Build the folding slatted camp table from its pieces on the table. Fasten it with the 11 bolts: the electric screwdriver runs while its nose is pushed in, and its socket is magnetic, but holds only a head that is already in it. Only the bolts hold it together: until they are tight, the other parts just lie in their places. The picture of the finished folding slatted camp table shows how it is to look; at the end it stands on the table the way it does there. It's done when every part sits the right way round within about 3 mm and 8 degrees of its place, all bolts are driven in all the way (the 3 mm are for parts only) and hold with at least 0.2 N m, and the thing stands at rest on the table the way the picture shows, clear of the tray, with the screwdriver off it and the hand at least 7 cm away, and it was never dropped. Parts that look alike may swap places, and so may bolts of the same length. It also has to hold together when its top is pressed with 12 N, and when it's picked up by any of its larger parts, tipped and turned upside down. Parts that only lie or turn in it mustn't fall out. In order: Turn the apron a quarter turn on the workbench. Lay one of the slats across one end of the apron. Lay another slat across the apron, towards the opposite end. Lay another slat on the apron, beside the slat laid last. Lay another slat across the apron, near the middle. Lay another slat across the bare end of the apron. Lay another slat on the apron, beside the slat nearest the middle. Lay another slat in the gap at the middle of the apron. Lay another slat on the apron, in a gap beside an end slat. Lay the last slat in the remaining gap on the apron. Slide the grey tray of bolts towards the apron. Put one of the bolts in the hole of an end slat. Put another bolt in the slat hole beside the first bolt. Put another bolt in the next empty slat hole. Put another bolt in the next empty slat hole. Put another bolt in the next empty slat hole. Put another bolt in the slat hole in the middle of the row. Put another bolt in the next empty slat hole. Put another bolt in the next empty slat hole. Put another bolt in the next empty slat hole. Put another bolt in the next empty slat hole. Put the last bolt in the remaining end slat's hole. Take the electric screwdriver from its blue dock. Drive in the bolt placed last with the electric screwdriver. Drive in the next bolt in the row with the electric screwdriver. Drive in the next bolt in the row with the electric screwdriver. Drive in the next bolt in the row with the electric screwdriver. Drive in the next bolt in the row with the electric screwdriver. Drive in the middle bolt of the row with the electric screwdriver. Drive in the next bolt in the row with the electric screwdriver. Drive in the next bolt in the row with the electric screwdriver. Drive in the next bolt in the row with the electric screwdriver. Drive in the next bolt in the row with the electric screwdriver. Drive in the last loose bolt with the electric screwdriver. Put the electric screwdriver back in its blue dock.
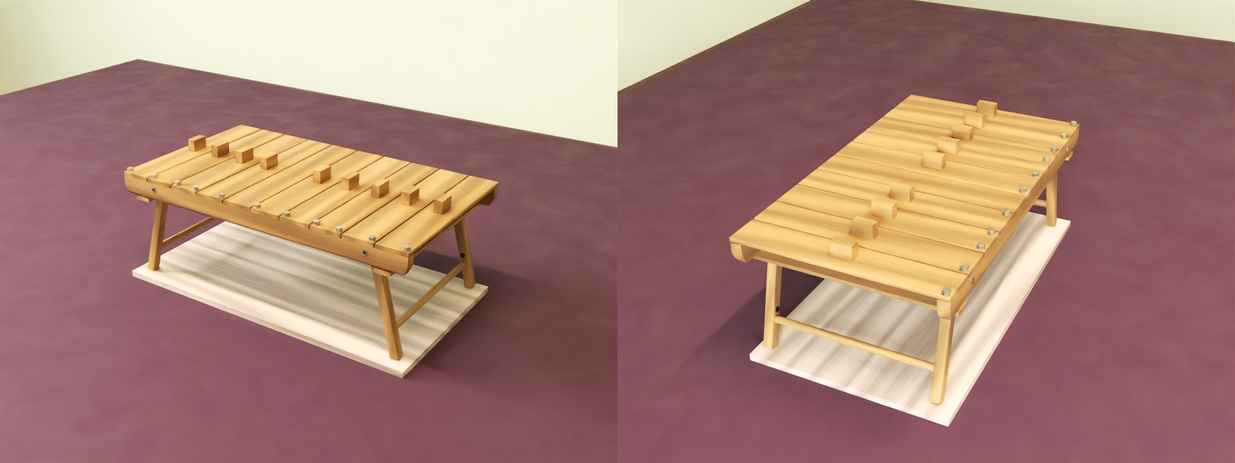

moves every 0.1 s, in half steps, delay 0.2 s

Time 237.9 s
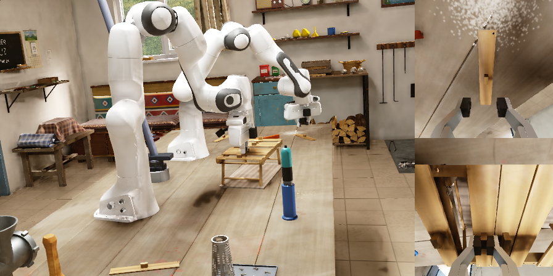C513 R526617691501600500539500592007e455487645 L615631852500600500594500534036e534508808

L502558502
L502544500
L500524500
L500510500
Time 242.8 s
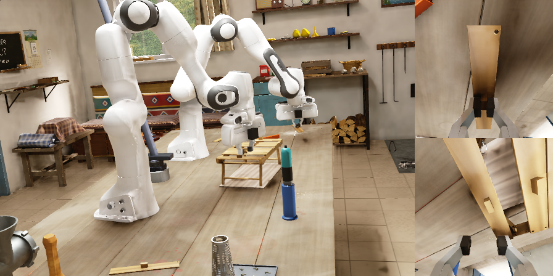C513 R526611665500600500576499565036e443483642 L602626828501600501600499495007e522498803

R493506403498538500500 L454464418500538502500
R493504401498538500500 L454464420498538500500
R491502400500536500500 L454464420498538500500
R491500400500534500500 L454466418500538502500
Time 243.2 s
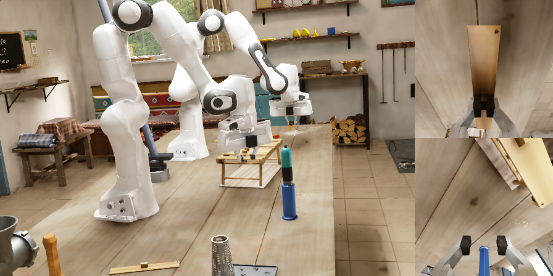C513 R525613645500600500592500539036e441482639 L592619811500600501594500467007e509490803

R489498400498532500500 L453468416500538502500
R489498400498532500500 L451474416500540502500
R485500401498534500500 L451478416498540500500
R479502400500534500500 L451480416498540500500
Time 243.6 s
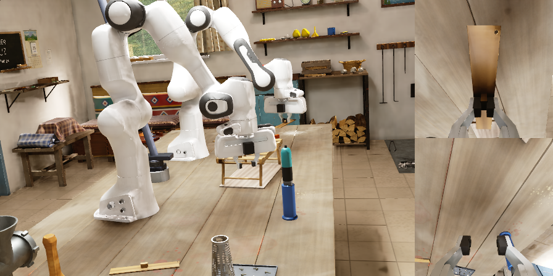C513 R523613624500600501599500515036e440482636 L582612794500600501581500442007e496485805

R473504403500534500500 L451482416498538500500
R467508405498534500500 L453484414500540502500
R462510408498534500500 L453490414500540502500
R456510407498532500500 L453492414500540500500
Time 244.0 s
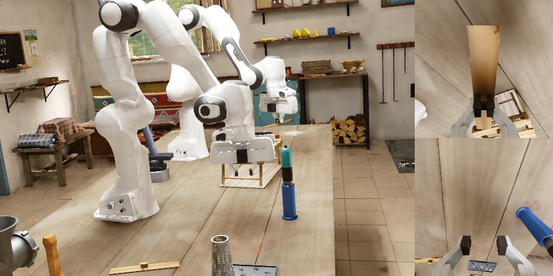C513 R518613603500600501599500489036e440482632 L572608776501600500561500421007e488483806

R450510411498532500500 L451496414498540500500
R445510416500532500500 L451500414498540500500
R440510421500532500500 L449502415500540502500
R438512421498532500500 L449502415500540500500
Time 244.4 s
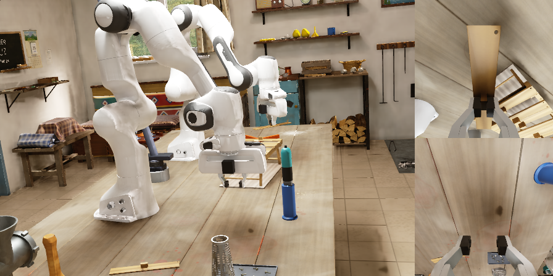C513 R509615584500600501594500466036e440482628 L562606757501600500535500406007e484482805

R436514422498532500500 L451502414500540500500
R435514424498532500500 L453504414498540500500
R433512426500532500500 L453504414498540500500
R431512427500534502500 L451504414500540500500
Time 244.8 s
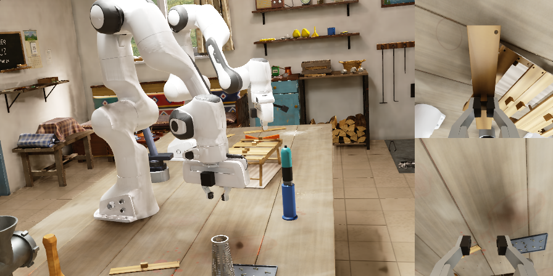C513 R496618567501600501583500445036e439483623 L551607739501600501506501400007e483482801

R430512429498536502500 L451504416500540500500
R428512434498538500500 L452504418500538500500
R425512438498540500500 L461510431498532500500
R424512443500542500500 L468518448498524500500
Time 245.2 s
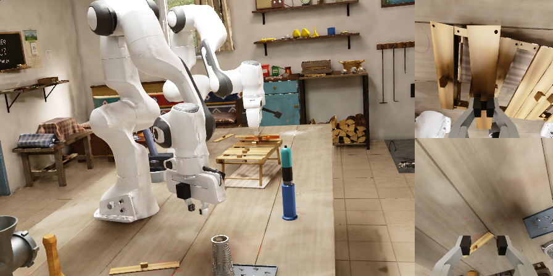C513 R481620552500600501567501425036e440484617 L541608721501600501476501403007e485484794

R423514447500542502500 L483524469498514502500
R422514449500544502500 L493526485500506500500
R422512451498546500500e493510469 L499520496500502500500
R424510453498544500500 L500510500
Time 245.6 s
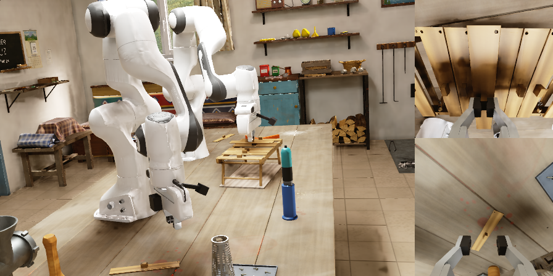C513 R465623540500600501541501409036e440486612 L536612712500600501462501408007e487485788

R436514459498538500500
R451520470500530500500
R470526482500518502500
R486528493
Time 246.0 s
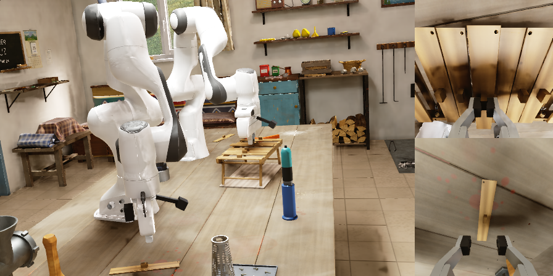C513 R452625532501600500514500401036e439488605 L535614711501600501461501408007e489486786

R496520499
R500508500498500500500
hold
hold
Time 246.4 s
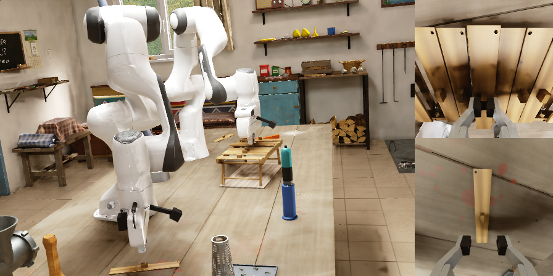C513 R447630529500600501506501400036e441491599 L535614711501600501461501408007e488486786

R500500500
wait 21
L500506502
L499510506
L499512506
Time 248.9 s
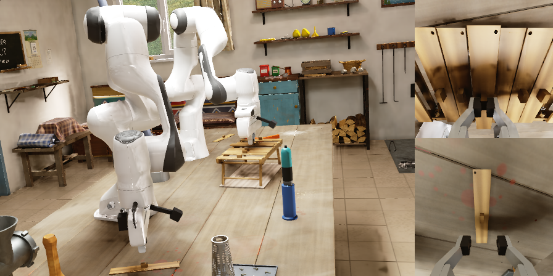C513 R447631529500600500506500400036e441491599 L536614711501600501461501408007e488486786

L500508502
L502508500
L502506500
L500506500
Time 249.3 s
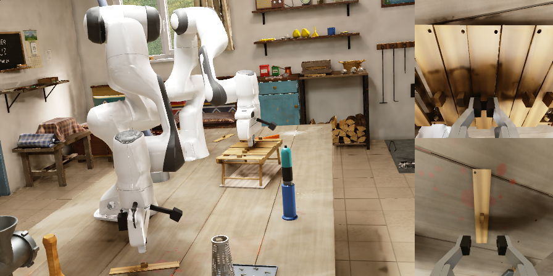C513 R447631529500600500506500400036e441491599 L536616712501600501461501408007e489487785

L500506500
L500506500
hold
hold
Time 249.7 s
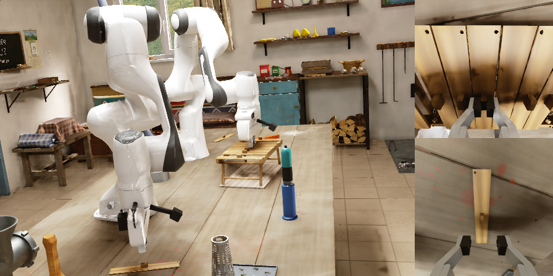C513 R447631529500600500506500400036e441491599 L536617712501600500461501408007e490487784

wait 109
R500502500500500500484
R498510502
R497524503500502500500 L500502500500500500514
R497544505 L500502500500500500512
R497560505500504500500
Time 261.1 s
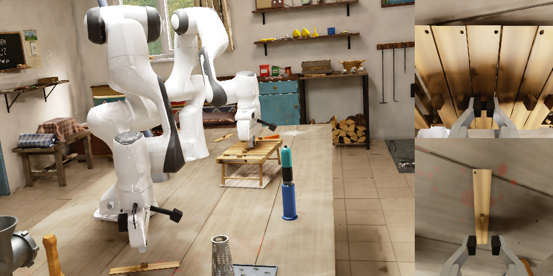C513 R447631530500600500506500400021e441491599 L536617712501600500461501408007e490487784

R497556505 L500500500
R498540502
R502518500
hold
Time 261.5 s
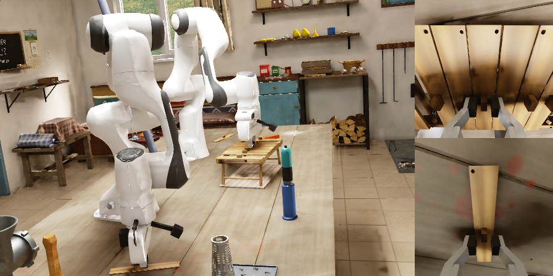C513 R447642531500600501503501400020e444497590 L536617712501600501461501408019e490487784

hold
R500498500500500500480
hold
R500500500
hold
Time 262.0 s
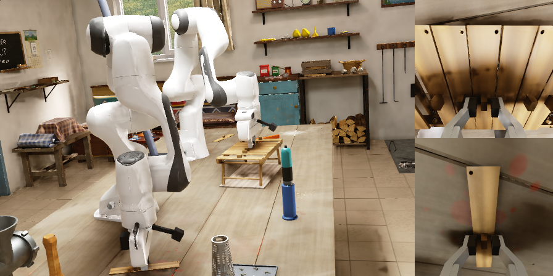C513 R447644531500600500503500400020e445498588 L536617712501600500461501408019e490487784

hold
hold
hold
hold
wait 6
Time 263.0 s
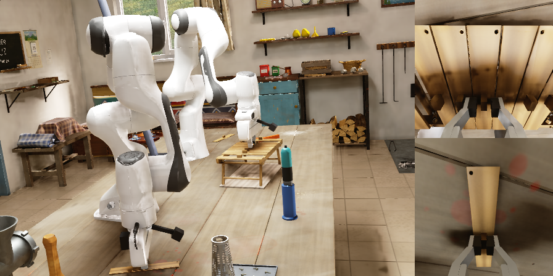C513 R447644531500600500503500400007e445498588 L536617712501600500461501408019e490487784

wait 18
R500492500 L500492500
R500480500 L500480502
R510462506 L504466507500494500500
R524446515500502500500 L506460519500486500517
R547436527500504500500 L514466536498472500500
R567440537502504500500 L520482553497458503500
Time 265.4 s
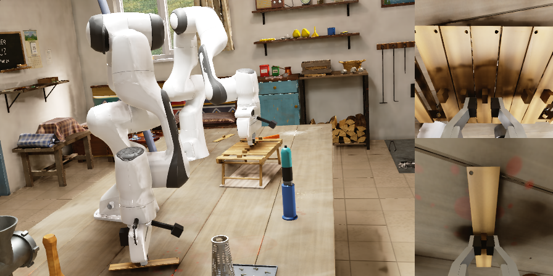C513 R447640531500600500503500400007e444496592 L536613713501600501463501407019e488486787

R579444544502504500500 L524494564497450505500
R580444546500504500500 L527496570499446504500
R580442548500504500500 L528496572499446504500
R580444550502504500500 L528498574499446504500
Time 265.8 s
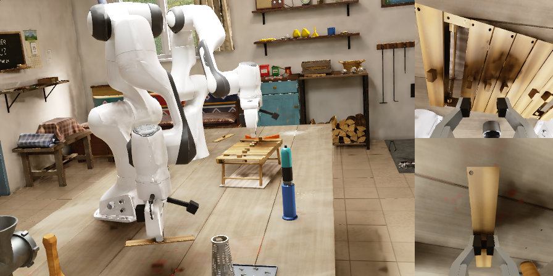C513 R460628538500600500500500400007e442488606 L540609723499600498489498401036e484483795

R579448555502506500500 L528498572499444504500
R576454559 L527498570499444504500
R574458566500504500500 L527498570499446506500e495498532
R573462572500506498500 L526496572499446506500
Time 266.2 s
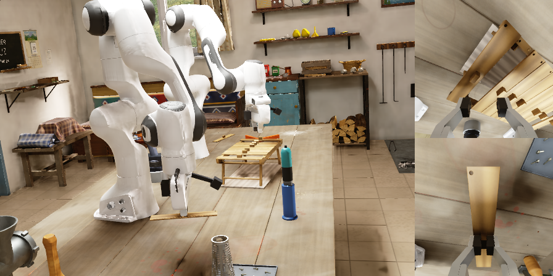C513 R476616549500600500496500400007e435483619 L545608738497600496530497405036e481482801

R570470579 L526496572499446506500
R567478584502504500500 L527496570499446506500
R564482587502504500500 L525498570501446506500
R561488591502504500500 L526498572501446506500
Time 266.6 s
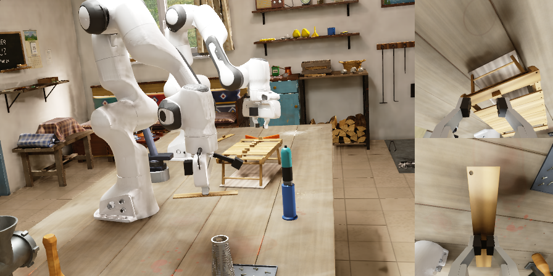C513 R490609562500600499492499400007e430482628 L550607752495600493562498421036e479482808

R555494595 L528498572502446508500
R549498596502502500500 L528498572500446508500
R547500596502504500500 L526498572502446508500
R549500596502504500500 L519500572502446508500
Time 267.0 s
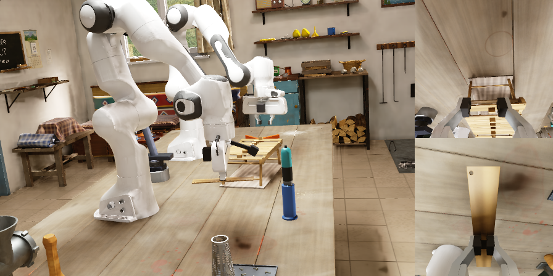C513 R503606580500600499489499401007e428481634 L556607767494599491588501452036e478481811

R549500596502502500500 L516500572502444510500
R547500596502502498500 L508502574502444510500
R544500599502504498500 L502504577502446510500
R540498600502504500500 L496506577502448510500
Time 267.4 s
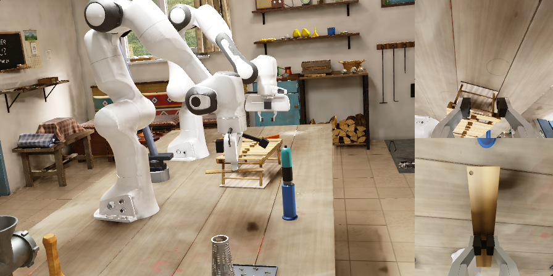C513 R514605603499600499485499401007e429481637 L561607784491599488600509496036e477482813

R534498603502504500500 L490506576504448509500
R529500606502504500500 L483508575504448509500
R521500608500504500500 L478510576504448511500
R513500608502504500500 L471512576503448512500
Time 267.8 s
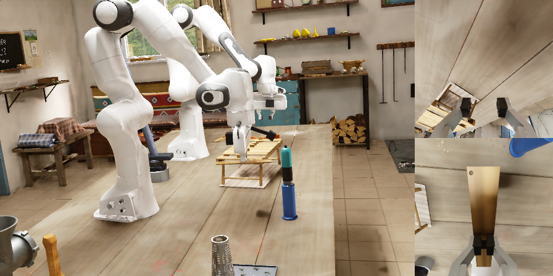C513 R522605624500600499482499402007e431481639 L560608800489598485592515535036e475482815

R506500603502504500500 L465514575503450512500
R500500594502504500500 L459514574504452511500
R498502574502504500500 L456516573504452511500
R496502550 L458514572504452511500
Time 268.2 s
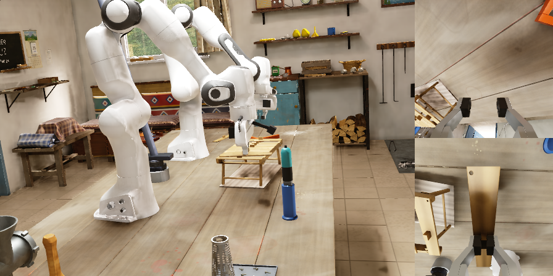C513 R525605643500600499478499402007e433482642 L555610814488598483574521564036e473482817

R495502542502502500500 L456516573505452513500
R495500552 L456514573505454513500
R495502573500504500500 L456514573505454513500
R499502590500506500500 L459514574507454513500
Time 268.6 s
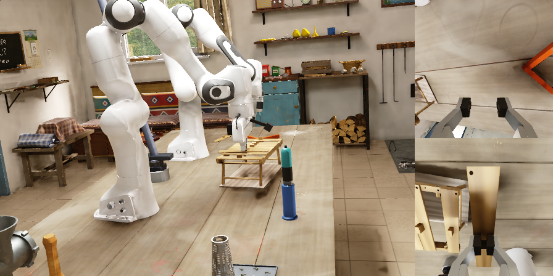C513 R524605659500600500476500403007e433482643 L545613832486597480540524589036e470482818

R506502603500504500500 L459516574507452513500
R513502606502504500500 L459514574505452513500
R518504604502506502500 L457516575505452515500
R525504605502506500500 L459516574505454515500
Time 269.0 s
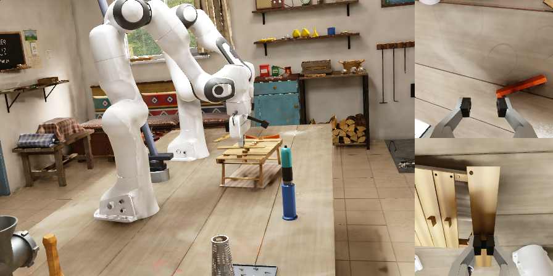C513 R524605677500600499472499404007e437482645 L536616847485596478505523597036e471482819

R532504603502506500500 L459516574507454515500
R538504602502504500500 L459516574507454515500
R544506599502504500500 L457516575507454515500
R548506598502506500500e586540508 L457514575505454515500
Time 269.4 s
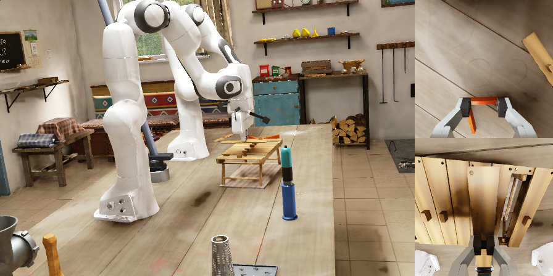C513 R528606696500600499468499405007e451485645 L528619861483596476473519594036e477482822

R547506596502506500500 L457514575507454515500
R547506594502506500500 L456514573508454517500
R540510583502504498500 L462518563507460515500
R532518563500504498500 L472522551504470511500
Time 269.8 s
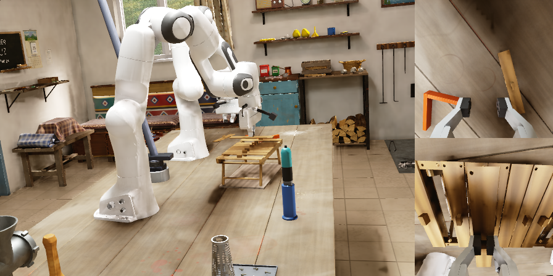C513 R538607719500600499463499407007e469493648 L518622879482595474437509577036e485484827

R521524539 L482528532504482507500
R512528518 L491528514503492503500
R505522505 L497522503
R502512500502500500500 L500510502500500500500
